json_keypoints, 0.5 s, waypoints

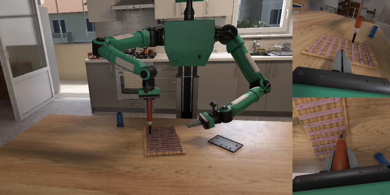R 529 -214 165, -3 -1 -100, 20 -98 1, 29. L 536 4 82, 28 -94 -21, -96 -29 0, 2. Base. Camera 1617 -32 606, -93 -17 -32, -17 99 -4
{"right": {"points": [531.8, -212.7, 285.3, 523.7, -189.9, 165.2, 533.7, -238.1, 165.5]}, "left": {"points": [502.3, 116.4, 106.7, 525.9, 0.9, 81.7, 546.8, 7.2, 81.7]}, "base": [0.0, 0.0, 0.000]}

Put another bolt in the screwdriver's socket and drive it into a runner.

{"right": {"points": [515.8, -144.8, 280.5, 517.7, -165.4, 161.9, 521.6, -184.3, 166.9]}, "left": {"points": [502.7, 116.4, 106.4, 526.9, 1.1, 81.4, 546.5, 7.0, 81.4]}}
